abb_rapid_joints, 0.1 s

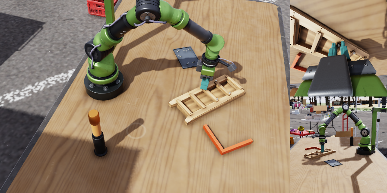R joints 20 38 39 102 -46 59 -162, 424 71 51, 0 0 -100, 2 100 0, 16. Camera 374 -795 888, -16 65 -74, 97 24 1
MoveAbsJ [19.8,37.9,38.7,102.2,-45.7,58.9,-161.9], vmax, fine, tool0;
g_MoveTo 16.2;

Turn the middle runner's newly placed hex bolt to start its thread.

g_MoveTo 10.0;
